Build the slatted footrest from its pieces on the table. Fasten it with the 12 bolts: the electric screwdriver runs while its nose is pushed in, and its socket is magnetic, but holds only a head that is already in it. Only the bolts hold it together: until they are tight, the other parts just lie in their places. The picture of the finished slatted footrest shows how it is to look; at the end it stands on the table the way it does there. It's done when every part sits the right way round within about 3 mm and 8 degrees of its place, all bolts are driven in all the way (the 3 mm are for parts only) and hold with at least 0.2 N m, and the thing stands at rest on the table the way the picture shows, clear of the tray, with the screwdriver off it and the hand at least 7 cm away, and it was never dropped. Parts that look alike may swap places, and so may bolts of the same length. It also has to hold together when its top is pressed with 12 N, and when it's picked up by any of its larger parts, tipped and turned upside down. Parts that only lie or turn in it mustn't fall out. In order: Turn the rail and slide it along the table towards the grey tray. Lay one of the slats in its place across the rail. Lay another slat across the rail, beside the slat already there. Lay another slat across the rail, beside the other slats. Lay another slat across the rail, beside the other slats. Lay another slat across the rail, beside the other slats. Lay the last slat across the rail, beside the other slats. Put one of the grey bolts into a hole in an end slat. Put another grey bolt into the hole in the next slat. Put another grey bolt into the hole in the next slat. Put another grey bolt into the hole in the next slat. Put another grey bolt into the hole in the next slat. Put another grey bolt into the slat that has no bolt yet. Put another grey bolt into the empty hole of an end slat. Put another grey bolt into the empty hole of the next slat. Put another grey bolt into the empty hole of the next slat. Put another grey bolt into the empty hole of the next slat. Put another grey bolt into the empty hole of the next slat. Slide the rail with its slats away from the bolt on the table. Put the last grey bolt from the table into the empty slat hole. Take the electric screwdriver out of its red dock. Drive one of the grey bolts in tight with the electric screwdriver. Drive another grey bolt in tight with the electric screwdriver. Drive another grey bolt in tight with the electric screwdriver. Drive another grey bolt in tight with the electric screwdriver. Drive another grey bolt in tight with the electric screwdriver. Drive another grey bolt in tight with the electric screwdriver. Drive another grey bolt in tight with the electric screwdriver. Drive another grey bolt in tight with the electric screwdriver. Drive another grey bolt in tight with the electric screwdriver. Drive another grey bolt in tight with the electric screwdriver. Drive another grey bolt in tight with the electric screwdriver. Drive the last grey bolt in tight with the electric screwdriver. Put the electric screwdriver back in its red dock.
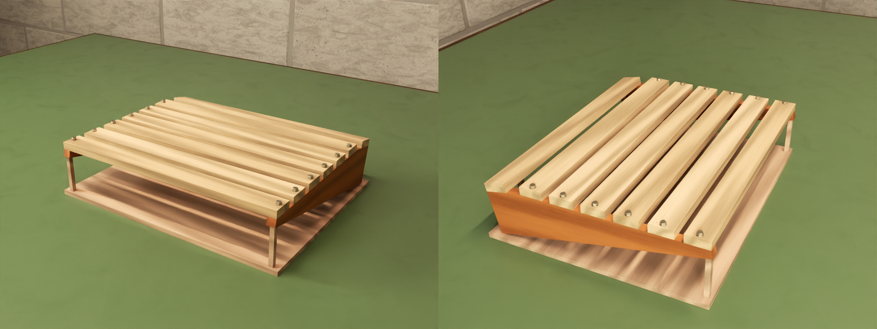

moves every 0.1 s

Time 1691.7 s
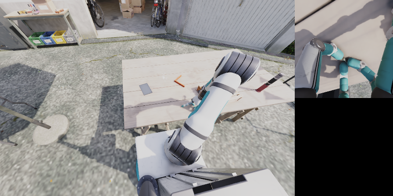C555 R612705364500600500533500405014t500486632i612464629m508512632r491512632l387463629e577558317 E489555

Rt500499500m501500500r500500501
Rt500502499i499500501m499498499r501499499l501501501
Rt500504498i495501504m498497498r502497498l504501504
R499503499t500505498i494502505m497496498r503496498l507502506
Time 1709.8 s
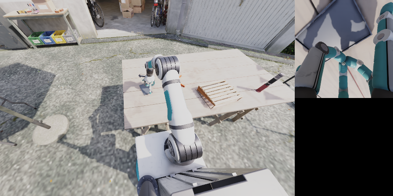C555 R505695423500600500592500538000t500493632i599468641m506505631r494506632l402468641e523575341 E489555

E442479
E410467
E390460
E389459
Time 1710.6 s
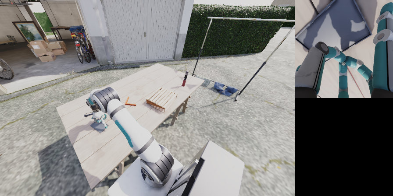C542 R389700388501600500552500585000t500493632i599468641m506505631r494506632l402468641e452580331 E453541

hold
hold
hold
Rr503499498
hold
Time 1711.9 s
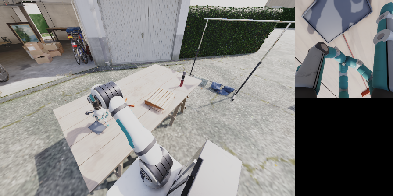C542 R399688389500600500552500586000t500493631i599468641m506505632r494507632l402468641e459569329 E452541

R541470510
R545476511500501500500
R548482511
R550488511500501499500
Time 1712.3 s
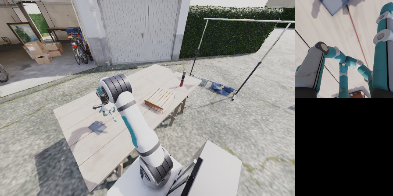C542 R417678393499600500553500585000t500493632i599468641m506505632r494507632l402468641e471559327 E452541

R552494511
R553498512500501499500
R553500512500502500500
R553500512
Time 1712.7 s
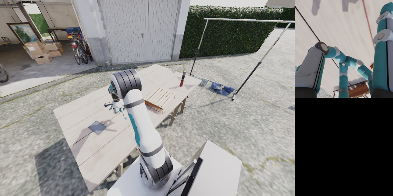C542 R439677398500600500554500584000t500493632i599468641m506505632r494507632l402468641e481554327 E452541

R552499512m499500500
R552498512500501499500
R552498511
R553500510500501499500
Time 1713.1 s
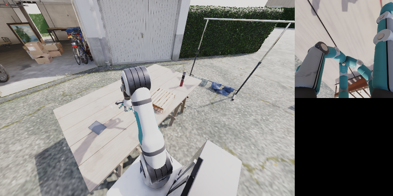C542 R461676403500600499555501583000t500493632i599468641m506505632r494507632l402468641e490551328 E452541

R553500511500501500500r502497497
R553499511500501500500
R553499511
R552499511500501499500
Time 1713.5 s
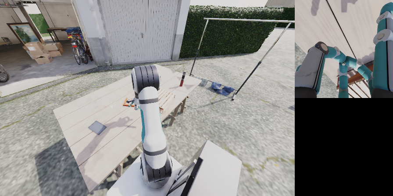C542 R483677407499600499556501583000t500493632i599468641m506505632r494506632l402468641e499551329 E452541

R551499511500502499500
R551499511
R553499512
R553498512501501500500
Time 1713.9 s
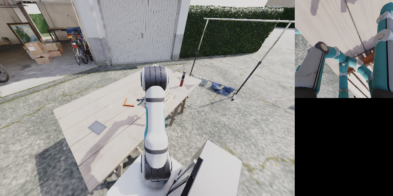C542 R505676412500600499558501582000t500493632i599468641m506505632r494506632l402468641e507552332 E452541

R552499511
R551501510500501499500
R550506511500501499500
R547510510
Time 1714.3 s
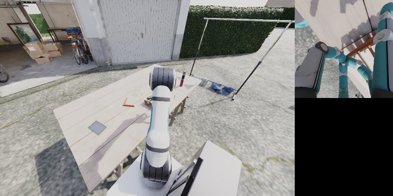C542 R527678417499600499559501581000t500493632i599468641m506505632r494506632l402468641e516556336 E452541

R541512508500501499500
R531511505
R521508504
R512505502501501500500
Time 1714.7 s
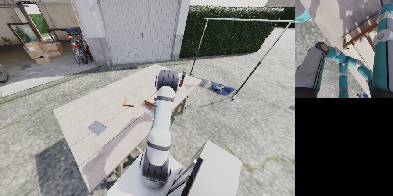C542 R541683420500600499559501580000t500493632i599468641m506505632r494506632l402468641e522561340 E452541

hold
hold
hold
hold
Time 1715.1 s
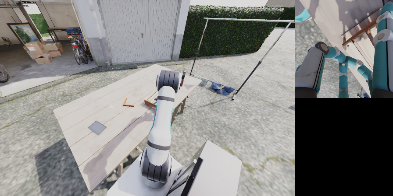C542 R542683421500600499560501580000t500493632i599468641m506505632r494506632l402468641e523561340 E452541

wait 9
R500500499t500501500
R497504501
R494508502
R492513503
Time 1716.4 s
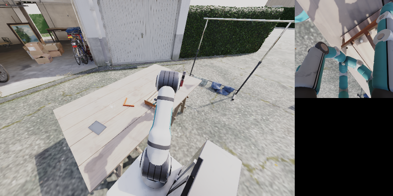C542 R541685421500600499560501580000t500492632i599468641m506505632r494506632l402468641e522562342 E452541

R493514503
R495511501t500502499
R498506499
hold
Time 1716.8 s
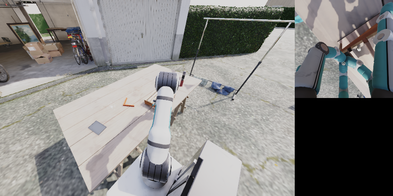C542 R539690422500600499560501580000t500493632i599468641m506505632r494506632l402468641e522565344 E452541

hold
hold
hold
Rm500500501
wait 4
Rt500501498
R499499499
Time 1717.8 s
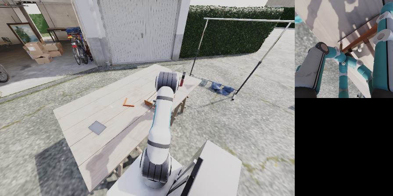C542 R539691422500600499560501580000t500493632i599468641m506505632r494506632l402468641e522565344 E452541

R499500500
R499502500
R500503499
hold
